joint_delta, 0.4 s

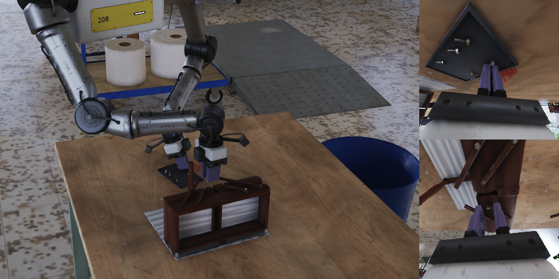R joints 32 -4 -50 73 21 -97 146, 476 55 214, 1 0 -100, 99 -11 1, 20. L joints -23 31 -53 99 -25 -66 110, 109 208 21, 28 23 -93, -65 76 -1, 2. Torso joints 583. Base. Camera 1778 -906 1174, -71 52 -46, 58 81 2

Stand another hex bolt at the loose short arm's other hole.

R534535421530553528269500 L496507501522506482486502 B500500500
